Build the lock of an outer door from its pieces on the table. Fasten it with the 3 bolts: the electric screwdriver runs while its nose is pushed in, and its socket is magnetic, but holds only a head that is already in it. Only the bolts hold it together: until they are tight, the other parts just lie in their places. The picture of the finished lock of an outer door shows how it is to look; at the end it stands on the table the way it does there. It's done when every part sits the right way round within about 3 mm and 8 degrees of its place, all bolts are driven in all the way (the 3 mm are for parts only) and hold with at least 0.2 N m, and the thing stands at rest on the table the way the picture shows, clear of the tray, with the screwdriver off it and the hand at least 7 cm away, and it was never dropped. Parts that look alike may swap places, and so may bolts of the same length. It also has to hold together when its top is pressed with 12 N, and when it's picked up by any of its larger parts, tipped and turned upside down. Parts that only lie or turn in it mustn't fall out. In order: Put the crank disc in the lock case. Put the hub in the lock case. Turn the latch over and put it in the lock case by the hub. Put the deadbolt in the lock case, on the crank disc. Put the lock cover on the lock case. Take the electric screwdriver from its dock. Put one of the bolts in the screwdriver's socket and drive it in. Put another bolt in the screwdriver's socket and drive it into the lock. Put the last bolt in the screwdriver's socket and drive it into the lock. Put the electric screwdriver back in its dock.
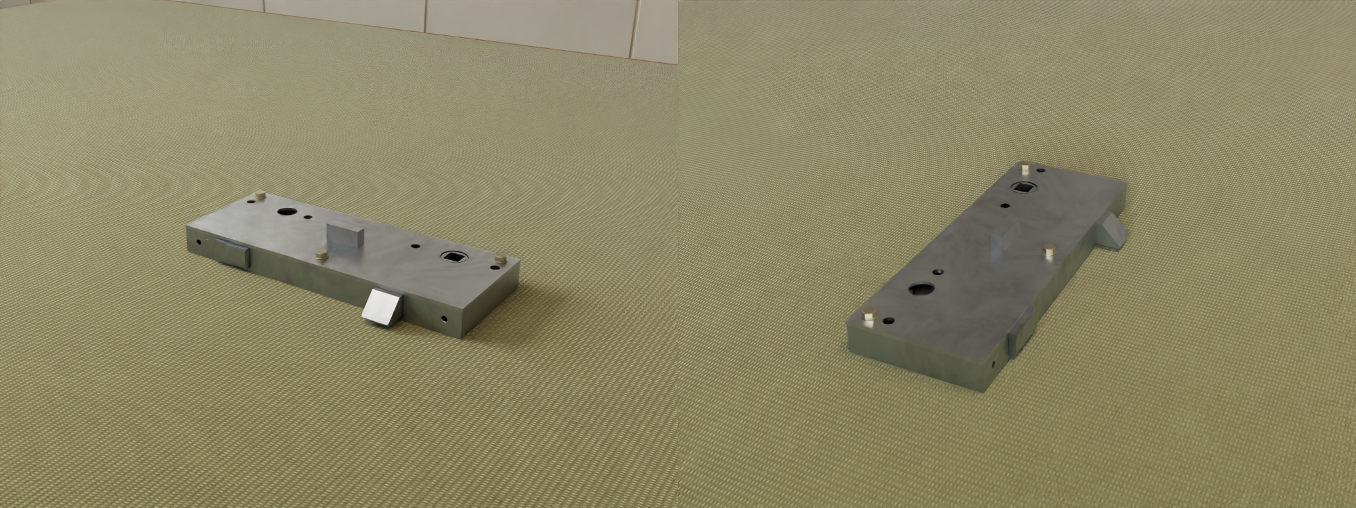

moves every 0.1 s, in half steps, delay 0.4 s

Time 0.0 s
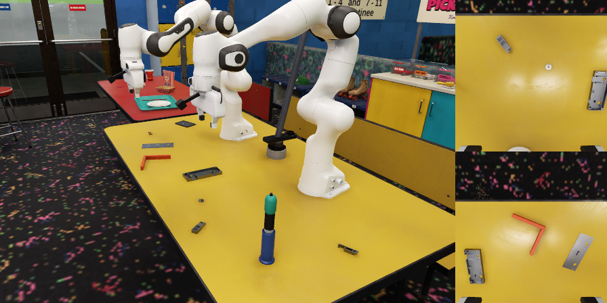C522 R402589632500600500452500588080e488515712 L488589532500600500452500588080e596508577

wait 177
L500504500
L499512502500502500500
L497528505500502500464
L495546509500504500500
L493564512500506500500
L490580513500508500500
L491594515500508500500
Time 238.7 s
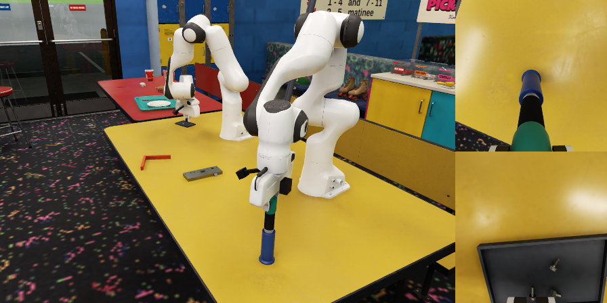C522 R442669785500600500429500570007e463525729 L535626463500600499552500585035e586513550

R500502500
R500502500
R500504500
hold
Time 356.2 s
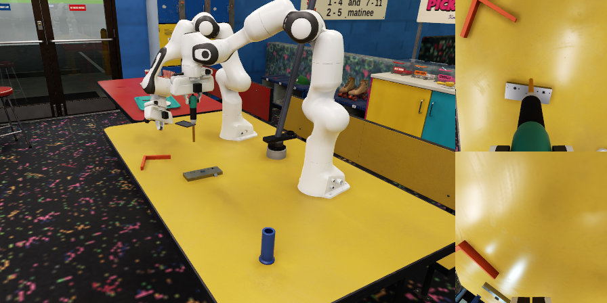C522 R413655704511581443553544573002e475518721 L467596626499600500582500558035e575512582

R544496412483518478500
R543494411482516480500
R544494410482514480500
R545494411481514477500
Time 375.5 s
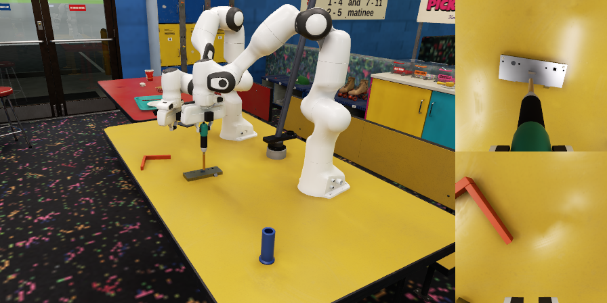C522 R439639659500600499542500591012e500510721 L480619601499600501582501558035e582510581

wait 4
L500500500
L501502498
L502504497
L503504495
L503504495
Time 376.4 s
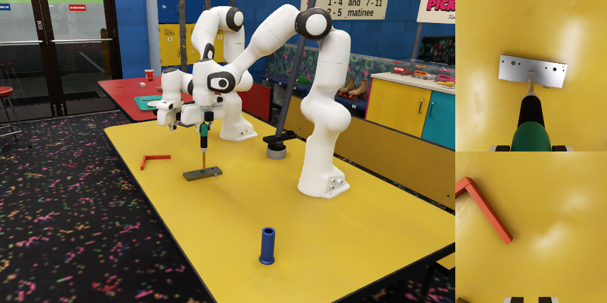C522 R439639659500600499542500591012e500510721 L480619601499600501582501558035e582510581

L503504495
hold
hold
L500498500
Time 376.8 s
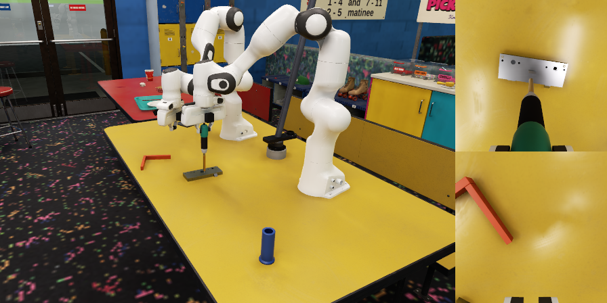C522 R439639659500600499542500591012e500510721 L480621600499600501582500558035e582510581

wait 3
L500500500
L500502500
L500504500
L500504500
hold
hold
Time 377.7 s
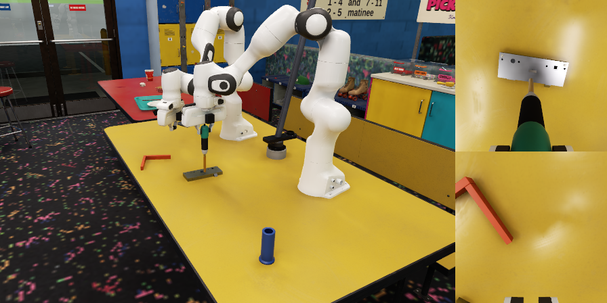C522 R439639659500600499542500591012e500510721 L481621599499600501582501558035e582510581

hold
hold
hold
hold
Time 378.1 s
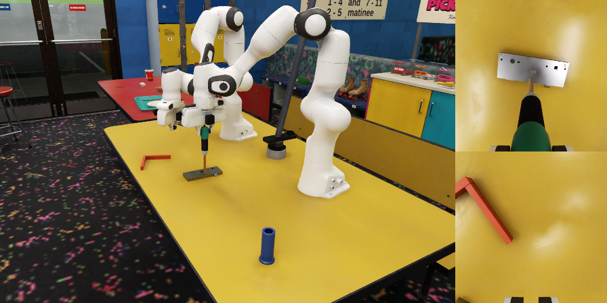C522 R439639659500600499542500591012e500510721 L481622599499600501582500558035e581510581

L500500500
L500504500
L500508500
L500510500
L500512500501500503500
L502508501
hold
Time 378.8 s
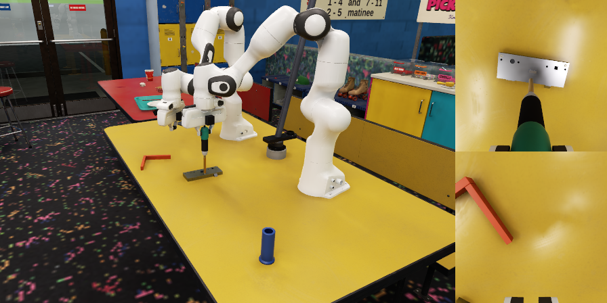C522 R439639659500600499542500591012e500510721 L481623600499600501582500558035e581510580

hold
hold
L500508500
hold
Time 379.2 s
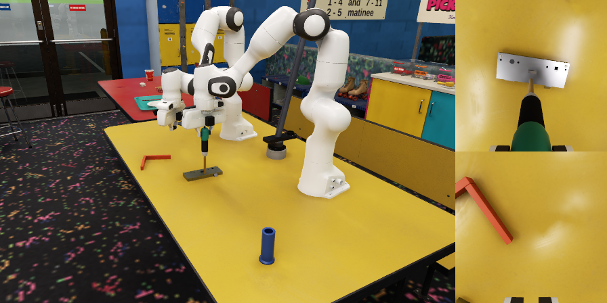C522 R439639659500600499542500591012e500510721 L481624600499600501582501558035e581510580

hold
hold
hold
hold
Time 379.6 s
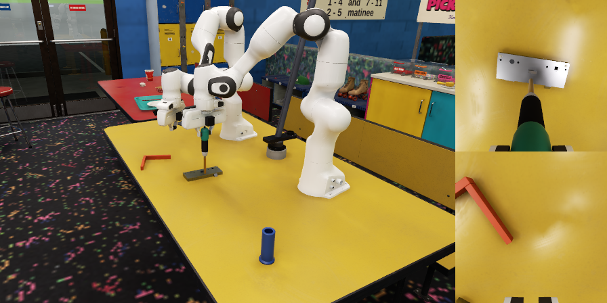C522 R439639659500600499542500591012e500510721 L481624600499600501582500558035e580510580

hold
hold
hold
L500506500
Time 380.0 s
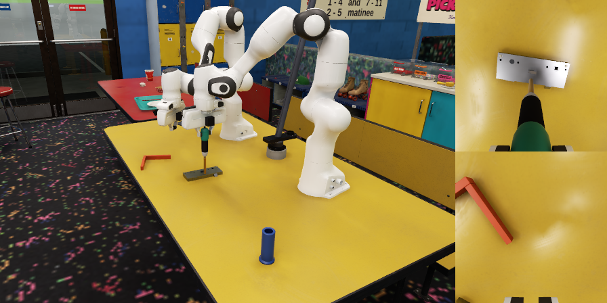C522 R439639659500600499542500591012e500510721 L481624600499600501582500558035e580510580

L500508500
hold
hold
hold
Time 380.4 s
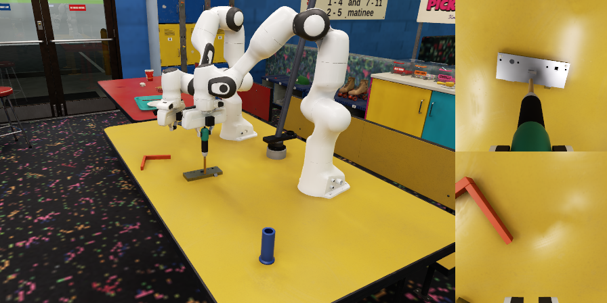C522 R439639659500600499542500591012e500510721 L481624600499600501582500558035e580510580

hold
L500508500
hold
hold
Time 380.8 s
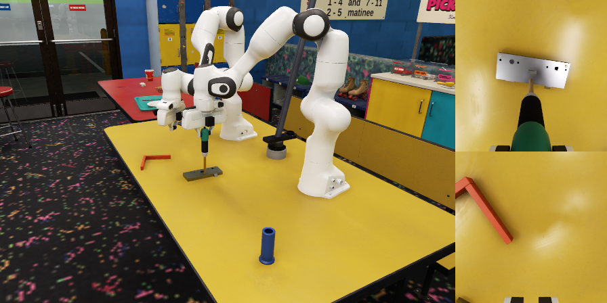C522 R439639659500600499542500591012e500510721 L481624600499600501582500558035e580510580

hold
hold
hold
hold
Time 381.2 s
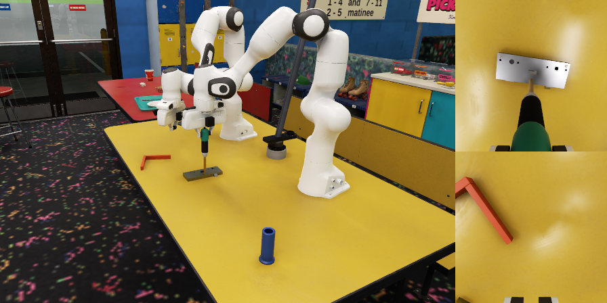C522 R439639659500600499542500591012e500510721 L481625600499600501582500558035e580510580

L500508500
hold
hold
hold
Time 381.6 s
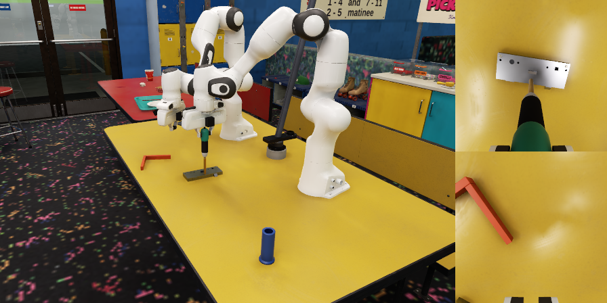C522 R439639659500600499542500591012e500510721 L481625600499600501581500558035e580510580

hold
hold
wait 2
L500506500501498503500
L500506500501496503500
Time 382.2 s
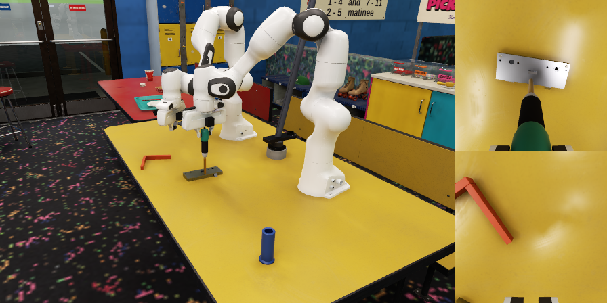C522 R439639659500600499542500591012e500510721 L481625600499600501582500558035e580511580

L500506500501492503500
L500506500501492503500
L502488501501494503500
L502452501
L501444503
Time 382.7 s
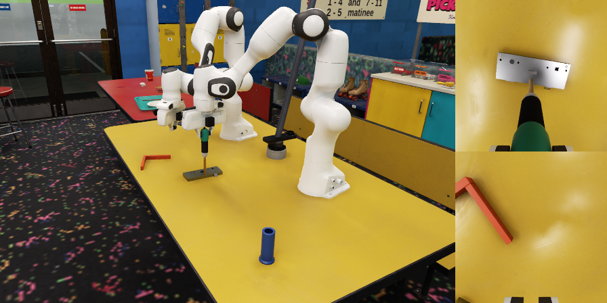C522 R439639659500600499542500591012e500510721 L481625600499600501580500560035e580511580

L499464502
hold
hold
L498496499
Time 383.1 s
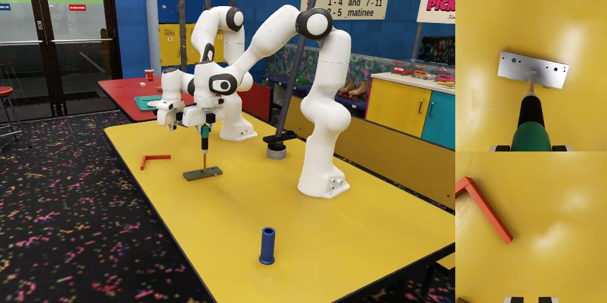C522 R439639659500600499542500591012e500510721 L481619600498600501578501563035e583510581

hold
hold
hold
hold
hold
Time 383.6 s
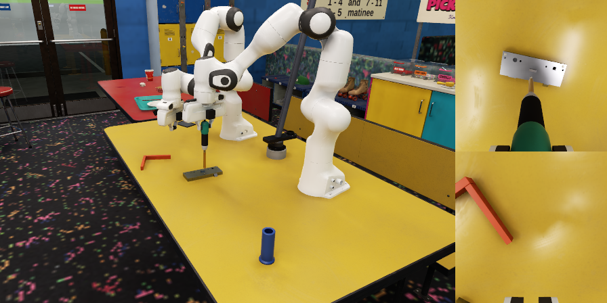C522 R439639659500600499542500591012e500510721 L481617600498600501578501563035e586509582

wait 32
L501492498
L502486497
L507480485500502500500
L511476471499504497500
L517472454500506500500
L524474442500508500500
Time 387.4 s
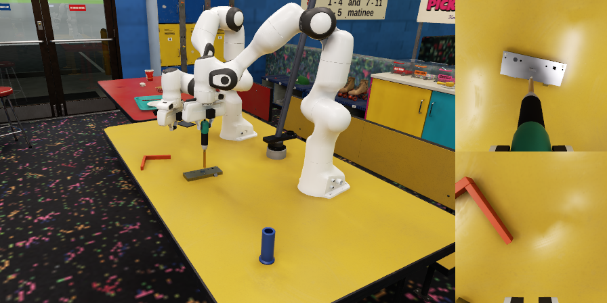C522 R439639659500600499542500591012e500510721 L481615599498600501578501562035e587509582

L529478426500510500500
L533482415498510499500
L535484409498512499500
L536484407498512499500
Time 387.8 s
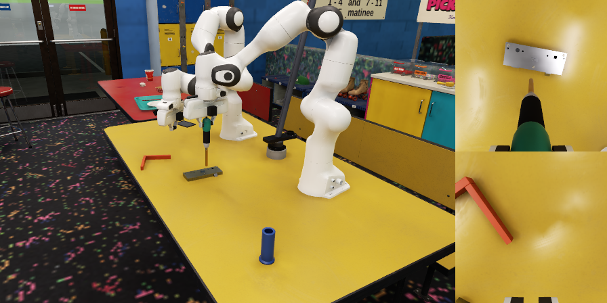C522 R439639659500600499542500591012e500510721 L484611592498600501580501559035e591509582

L538486408500512500500
L537484410500512500500
L535484409498512499500
L535486409498512499500
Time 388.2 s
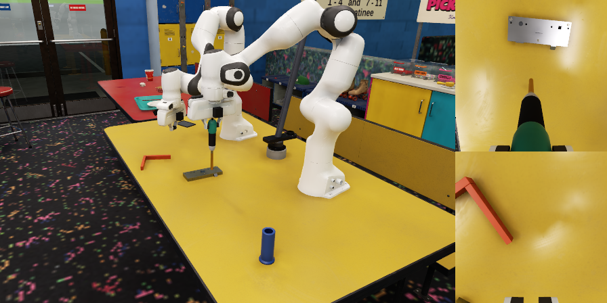C522 R439639659500600499542500591012e500510721 L491607574498600501586501552035e600509583

L537486410498512499500
L537484410498512499500
L536482407500512500500
L536484407500512500500
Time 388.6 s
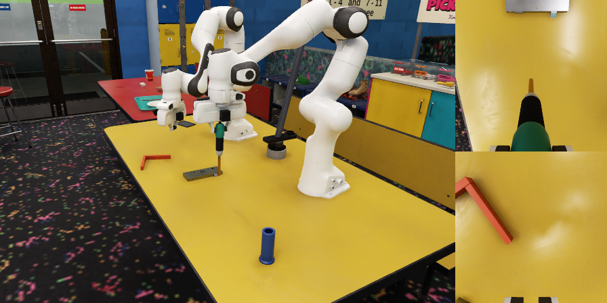C522 R439639659500600499542500591012e500510721 L499604555498600501590501543035e607509582

L535484409498512499500
L535486409498512499500
L535486409498512499500
L535484409500512500500
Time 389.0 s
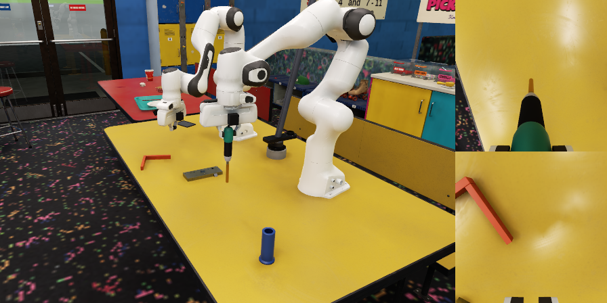C522 R439639659500600499542501591012e500510721 L507601535499600502594501534035e610509581

L534482410500512500500
L537484410498512499500
L535484409498512499500
L535484409500512500500
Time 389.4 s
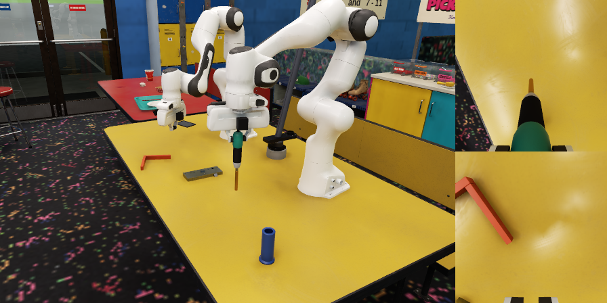C522 R439639659500600499542501591012e500510721 L515598514499600501597501524035e609509578

L537484410500512500500
L537484410497512501500
L535484409497512501500
L534486410498512499500
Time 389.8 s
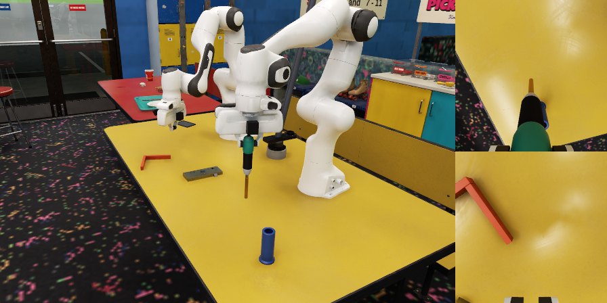C522 R439639659500600499542501591012e500510721 L522595497499600502599500515035e607509575

L532490421500510500500
L526496434500510500500
L520502449
L512508465498504499500
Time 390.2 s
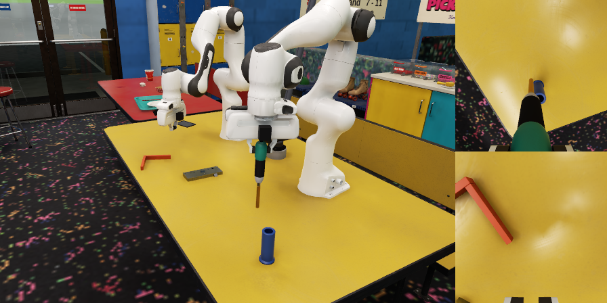C522 R439639659500600499542500591012e500510721 L530592477499600501600501505035e602509569

L509508482
L502506492
hold
L500500500
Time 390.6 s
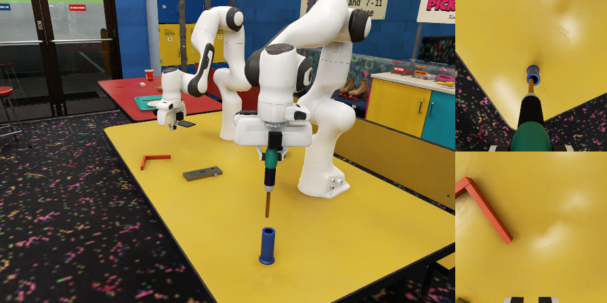C522 R439639659500600500542500591012e500510721 L535592464500600502600500499035e596509563

hold
hold
hold
hold
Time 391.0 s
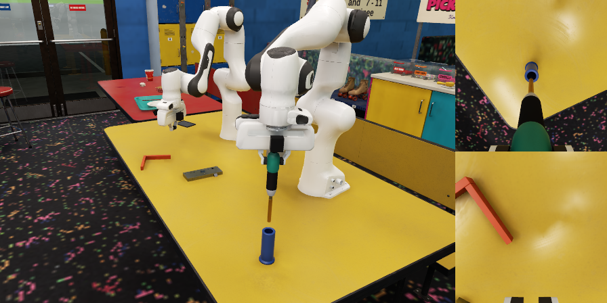C522 R439639659500600499542500591012e500510721 L535594462500600501600500499035e594510562

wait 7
L499502502
L499510502
L499520502500502500500
L501532503
L501544503
L502552501
L503558499
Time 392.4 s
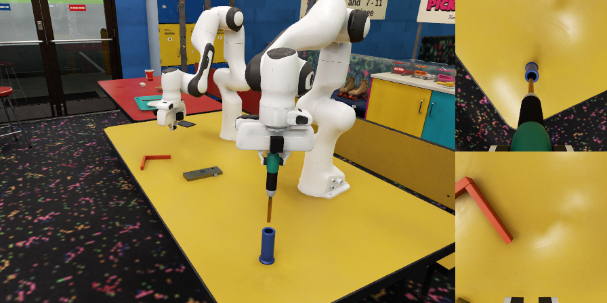C522 R439639659500600499542500591012e500510721 L535595463500600501600500498035e594510561

L501558498
L500560500
L500556500
L503550499
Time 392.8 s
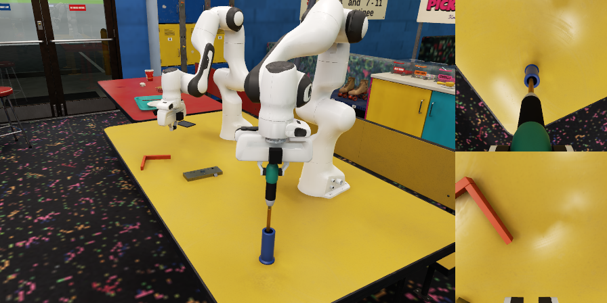C522 R439639659500600499542500591012e500510721 L535604463500600501600500498035e591510560

L500542500
L500532500
L499524502
L500516500
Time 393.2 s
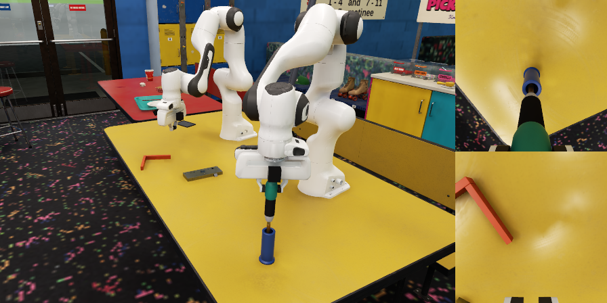C522 R439639659500600499542500591012e500510721 L535617463500600501600500498035e586512556

L500512500
L502506501
L500502500
hold
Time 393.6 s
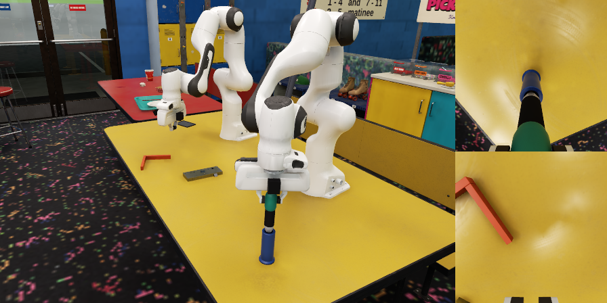C522 R439639659500600499542500591012e500510721 L535625463500600501600500498035e582513553

hold
hold
hold
hold
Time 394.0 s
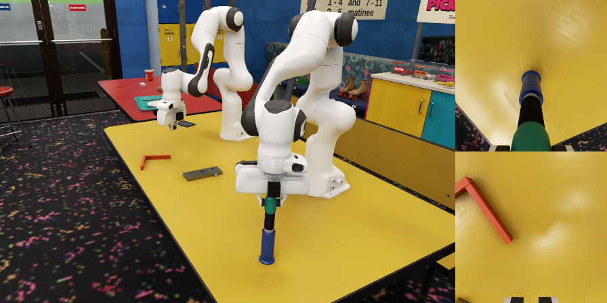C522 R439639659500600499542500591012e500510721 L536626463500600501600500498035e581513553

L499500502500500500526
hold
hold
hold
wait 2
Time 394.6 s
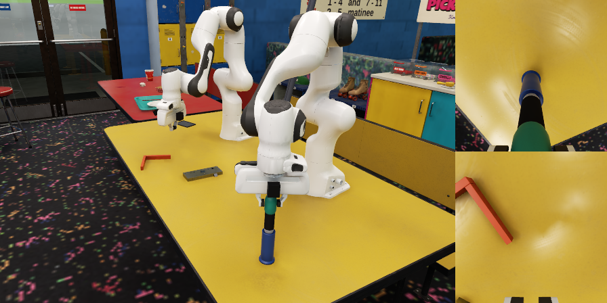C522 R439639659500600499542500591012e500510721 L535626463500600501600500498051e581513553

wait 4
L500494500
L500484500500500500510
L501470498
L500458500
L500444500
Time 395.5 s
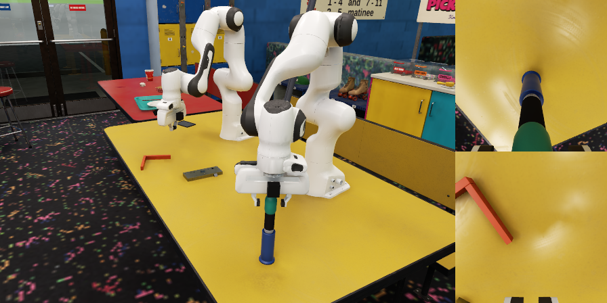C522 R439639659500600499542500591012e500510721 L536626463500600501600500498061e581513553

L500438500
L500440500
L500450500
L500462500
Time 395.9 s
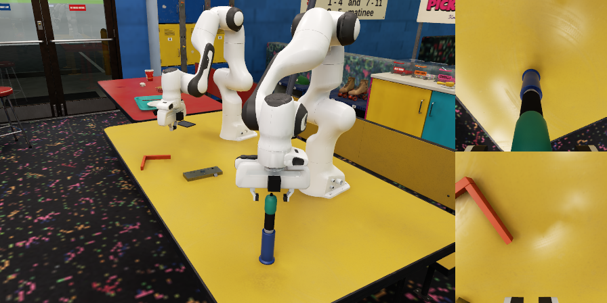C522 R439639659500600499542500591012e500510721 L536621463500600501600500498071e584512555

L500476500
hold
L500498500
hold
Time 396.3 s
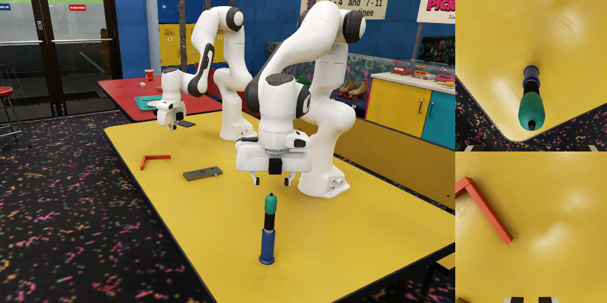C522 R439639659500600499542500591012e500510721 L536608463500600500600500498071e590510559

hold
hold
hold
hold
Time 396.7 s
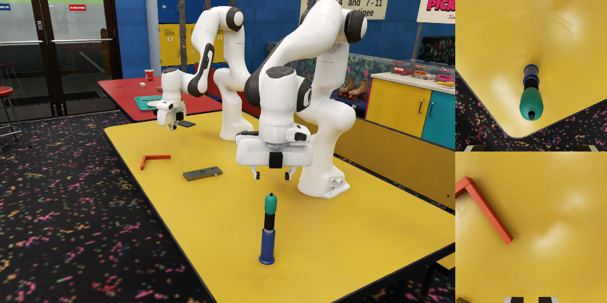C522 R439639659500600499542500591012e500510721 L536605463500600501600500498071e591510559

hold
hold
hold
hold
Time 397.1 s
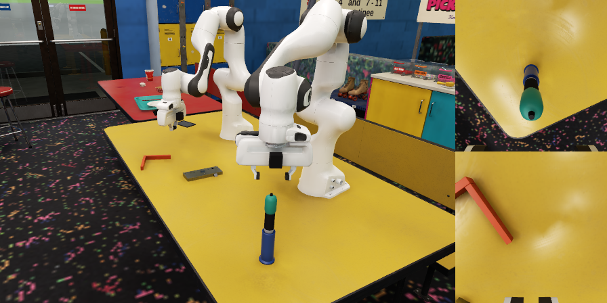C522 R439639659500600499542500591012e500510721 L536605463500600501600500498071e591510559

hold
hold
hold
hold
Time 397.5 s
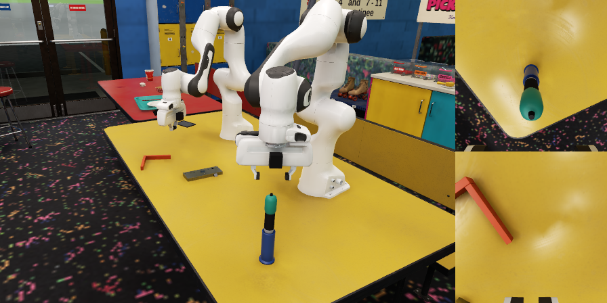C522 R439639659500600499542500591012e500510721 L536605463500600501600500498071e591510559

done
